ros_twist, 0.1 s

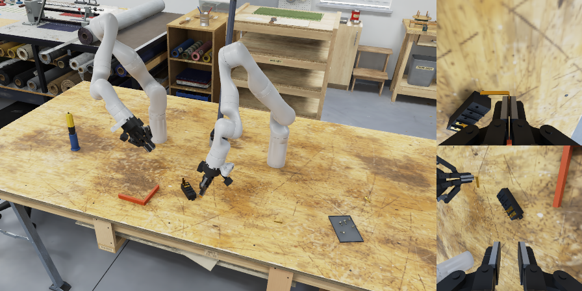R 443 -181 214, 1 67 -74, 1 -74 -67, 19. L 515 99 100, 10 -28 -95, 99 -6 12, 1. Camera 1671 512 1078, -81 -25 -53, -31 95 3

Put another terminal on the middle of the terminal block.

right_twist: {linear: {x: 0.006, y: 0.174, z: -0.014}, angular: {x: -0.02, y: -0.17, z: 0.12}}
right_gripper: {position: 0.019}
left_twist: {linear: {x: -0.065, y: 0.008, z: 0.022}, angular: {x: -0.58, y: 0.31, z: 1.30}}
left_gripper: {position: 0.000}
